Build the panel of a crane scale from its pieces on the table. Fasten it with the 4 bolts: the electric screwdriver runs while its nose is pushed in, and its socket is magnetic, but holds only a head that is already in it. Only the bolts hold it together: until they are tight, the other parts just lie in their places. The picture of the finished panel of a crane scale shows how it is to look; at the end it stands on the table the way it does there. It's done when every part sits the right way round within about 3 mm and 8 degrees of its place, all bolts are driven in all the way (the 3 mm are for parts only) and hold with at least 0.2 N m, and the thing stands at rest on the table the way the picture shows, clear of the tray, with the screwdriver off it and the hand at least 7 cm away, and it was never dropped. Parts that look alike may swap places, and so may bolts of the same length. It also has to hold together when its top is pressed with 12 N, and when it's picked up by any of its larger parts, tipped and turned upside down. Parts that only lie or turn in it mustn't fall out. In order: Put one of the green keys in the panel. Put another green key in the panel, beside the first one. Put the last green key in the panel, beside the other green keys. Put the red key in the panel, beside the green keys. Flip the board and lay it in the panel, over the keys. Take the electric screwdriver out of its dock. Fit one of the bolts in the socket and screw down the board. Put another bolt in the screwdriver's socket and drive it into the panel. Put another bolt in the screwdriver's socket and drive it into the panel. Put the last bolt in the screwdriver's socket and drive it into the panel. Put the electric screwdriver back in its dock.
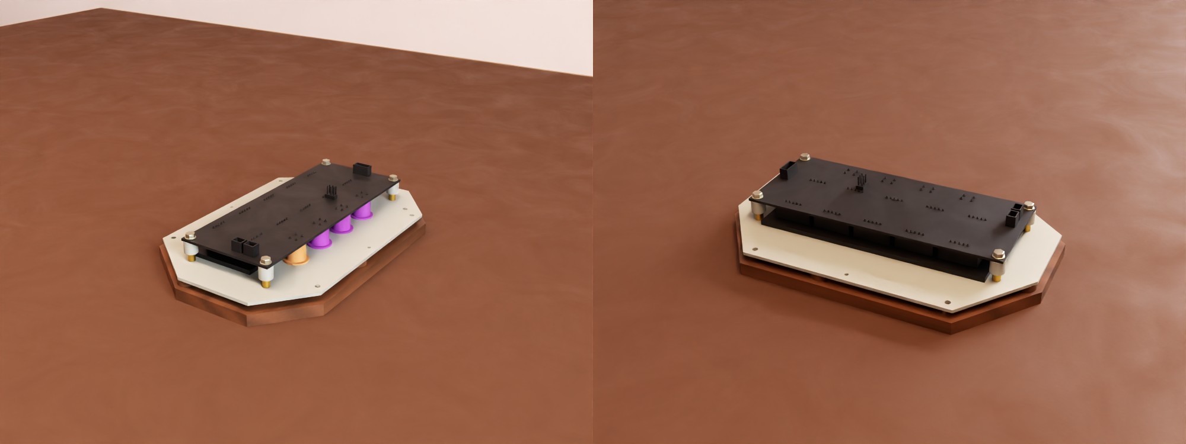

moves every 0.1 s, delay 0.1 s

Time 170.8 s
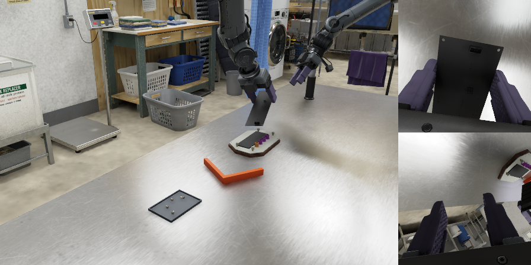C524 R602602613449577461521467408046e700506636 L557604545537588530582484446066e516493469

R516511525511500485500 L495522480488503518500e500507516
R516511526511500485500 L496523481488503518500
R516511527511500485500 L495524485488502517500
R517511527511500485500e481491506 L496524487489502516500
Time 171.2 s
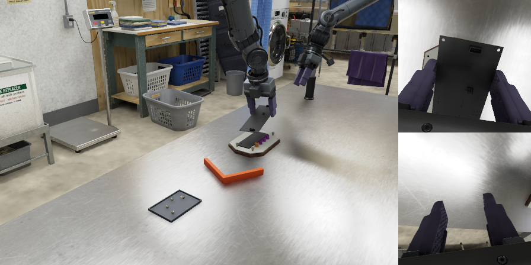C524 R608606623465590473516477404046e694502638 L555613537516598514583495444066e516498477

R518511528511500485500 L497520491491502513500
R519511529511500485500 L499516496494502509500
R520511529510500486500 L499510498497501505500
R519510528509500487500 L500504499
